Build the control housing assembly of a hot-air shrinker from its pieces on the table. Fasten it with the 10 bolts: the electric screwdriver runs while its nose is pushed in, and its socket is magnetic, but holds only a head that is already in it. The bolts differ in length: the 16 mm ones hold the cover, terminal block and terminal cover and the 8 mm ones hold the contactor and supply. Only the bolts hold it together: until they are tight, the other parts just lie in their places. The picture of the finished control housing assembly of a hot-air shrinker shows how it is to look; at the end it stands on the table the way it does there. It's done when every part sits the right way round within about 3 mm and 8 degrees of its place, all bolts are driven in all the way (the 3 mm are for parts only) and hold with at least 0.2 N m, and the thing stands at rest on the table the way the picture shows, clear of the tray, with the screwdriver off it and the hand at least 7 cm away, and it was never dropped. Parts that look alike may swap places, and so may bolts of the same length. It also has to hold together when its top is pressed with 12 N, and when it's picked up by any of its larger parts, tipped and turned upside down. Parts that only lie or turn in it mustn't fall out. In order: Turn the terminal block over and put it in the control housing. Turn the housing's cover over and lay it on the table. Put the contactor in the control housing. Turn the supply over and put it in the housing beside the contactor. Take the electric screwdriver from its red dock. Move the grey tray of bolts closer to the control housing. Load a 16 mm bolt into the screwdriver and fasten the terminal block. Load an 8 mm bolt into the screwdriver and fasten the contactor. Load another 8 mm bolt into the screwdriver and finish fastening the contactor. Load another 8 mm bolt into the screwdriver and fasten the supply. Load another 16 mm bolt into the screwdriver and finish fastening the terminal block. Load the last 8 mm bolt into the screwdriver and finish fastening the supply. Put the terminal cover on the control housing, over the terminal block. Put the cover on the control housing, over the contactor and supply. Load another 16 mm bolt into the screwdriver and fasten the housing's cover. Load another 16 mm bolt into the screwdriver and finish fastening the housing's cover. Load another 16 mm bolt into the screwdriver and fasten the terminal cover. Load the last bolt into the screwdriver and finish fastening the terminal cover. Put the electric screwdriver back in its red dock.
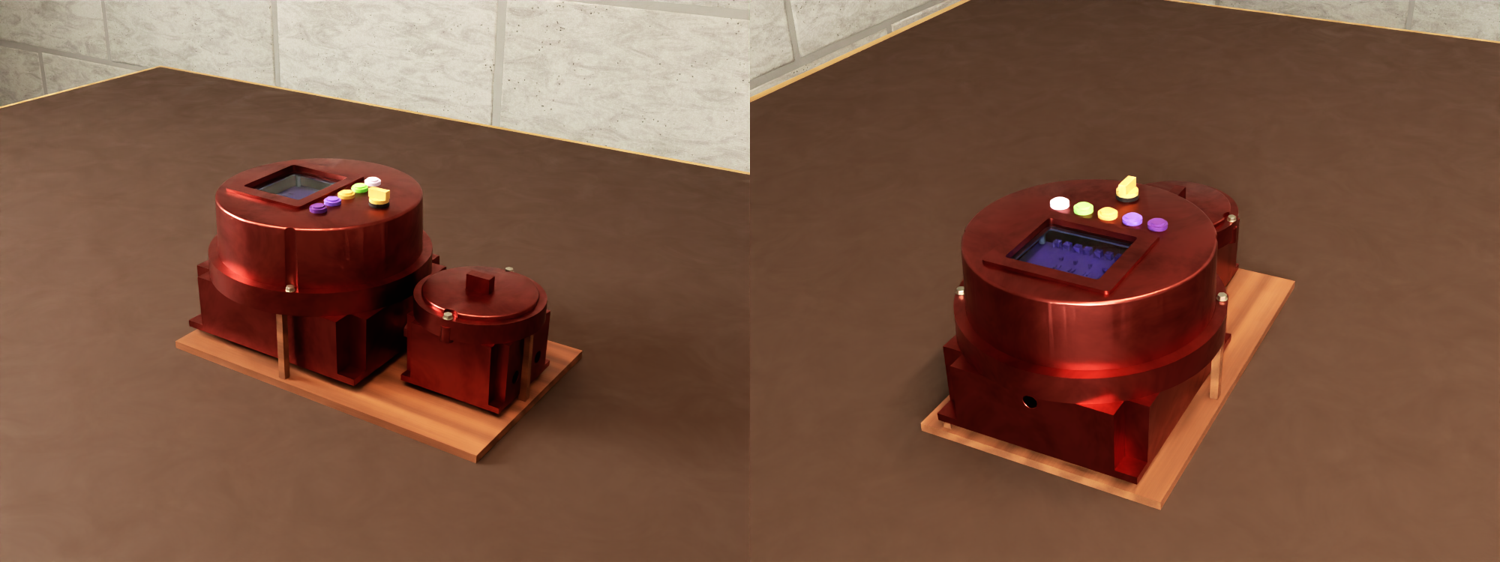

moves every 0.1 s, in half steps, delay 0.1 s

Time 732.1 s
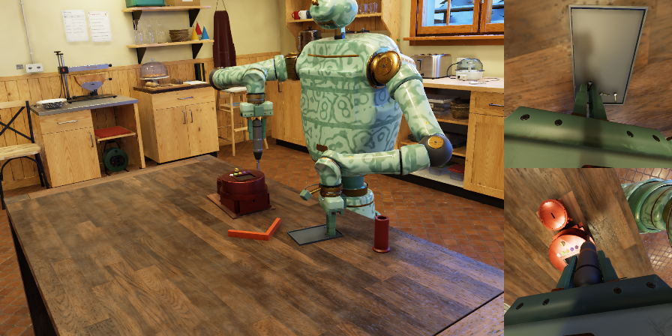C517 R499600652498600497597503522036e466550717 L550658568500600501490499599006e620592555

hold
hold
hold
hold
R502504501
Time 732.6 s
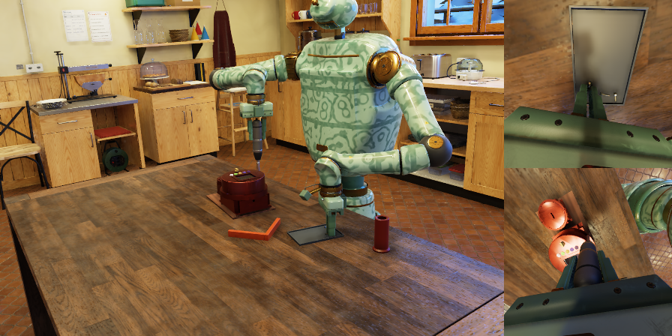C517 R499600652498600497597503522036e466550717 L550658567500600501490499599006e620592555

hold
hold
hold
hold
R499504502 L499498502
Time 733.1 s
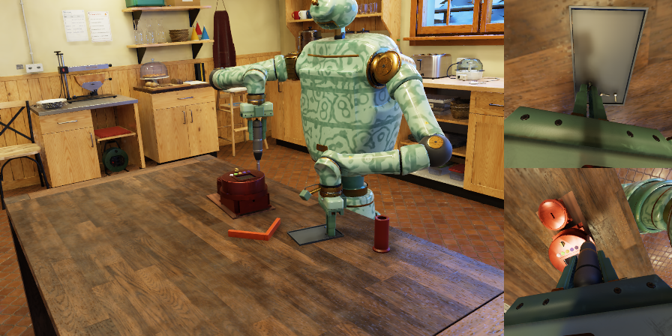C517 R499600652497600497597503522036e466550717 L550658567500600501490499599006e620592555

R499506502
hold
hold
hold
hold
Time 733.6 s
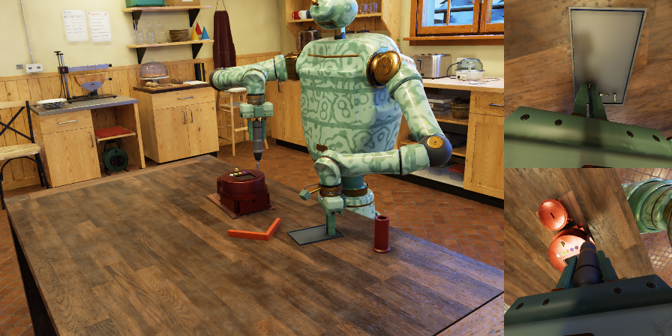C517 R499600652498600497597503522036e466550717 L550657568500600501490499599006e620592555

hold
hold
hold
hold
hold
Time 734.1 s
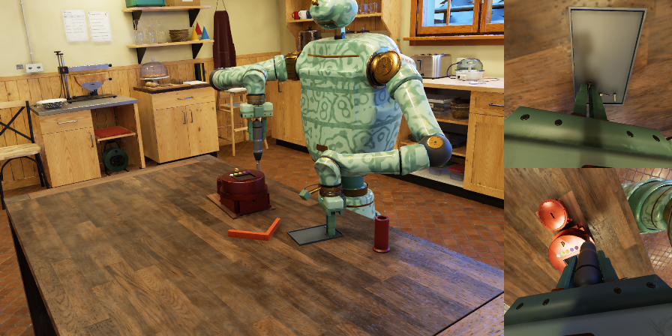C517 R499600652498600497597503522036e466551717 L550657568500600501490499599006e620592555

L500500500500500500494
hold
R500504500
hold
hold
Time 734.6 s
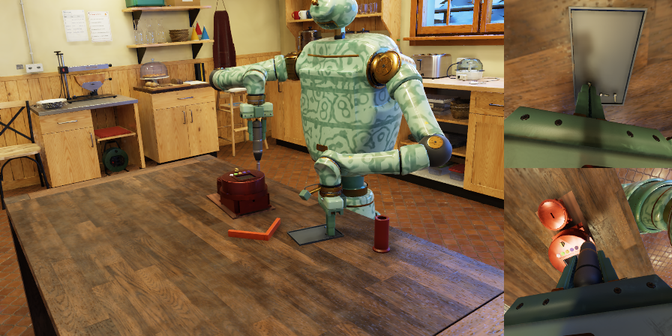C517 R499600652498600498597503522036e466551717 L550657568500600501490499599002e620592555

R500504503
hold
hold
R500504500
hold
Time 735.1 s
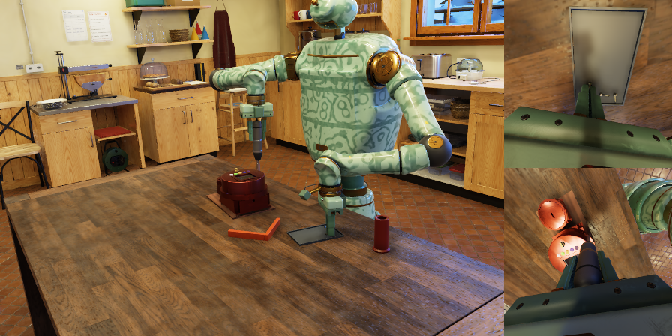C517 R499601652498600497597503522036e466551717 L550657568500600501490499599002e620592555

hold
hold
hold
R500504503
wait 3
R499506502
hold
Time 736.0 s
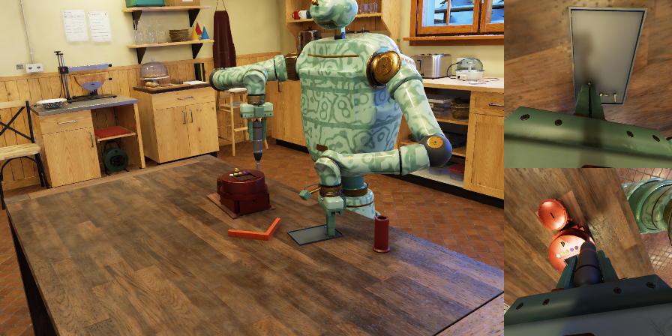C517 R499601652498600497597503522036e466551717 L550657568500600501490499599002e620592555

hold
hold
hold
hold
R500506500
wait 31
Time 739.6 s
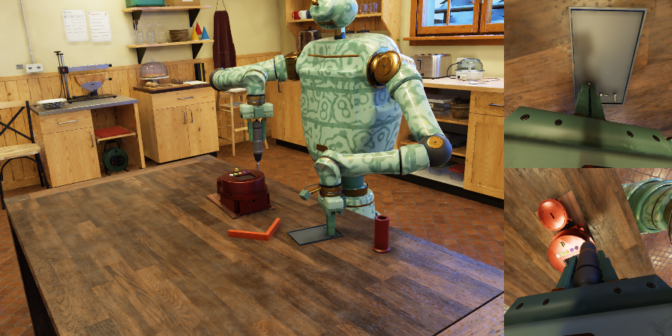C517 R499601652498600498597503522036e466551717 L550657568500600501490499599002e620592555

hold
hold
hold
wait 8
R500504503 L500498500
R500498503 L502486501
